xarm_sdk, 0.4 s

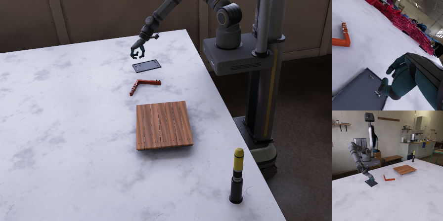R 543 -123 815, 5 25 -97, 96 25 11, 5, tips 14 27 90, 15 52 92, 5 37 62. Base. Camera 641 1726 1802, -10 -80 -59, -98 17 -6
arm.set_servo_cartesian([542.5, -123.3, 815.3, 173.4, -13.1, 106.2])
arm.set_gripper_position(50)
arm.move_thumb(14.4, 27.0, 89.9)
arm.move_index(15.0, 52.1, 91.6)
arm.move_middle(5.5, 36.7, 62.2)
base.move(0.0, 0.0, 0.0)

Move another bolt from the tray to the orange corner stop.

arm.set_servo_cartesian([539.3, -146.5, 803.2, 173.0, -12.2, 98.9])
arm.set_gripper_position(51)
arm.move_thumb(14.3, 27.1, 89.9)
arm.move_index(14.9, 51.9, 91.5)
arm.move_middle(4.7, 36.3, 62.2)
base.move(0.1, -0.2, 0.0)
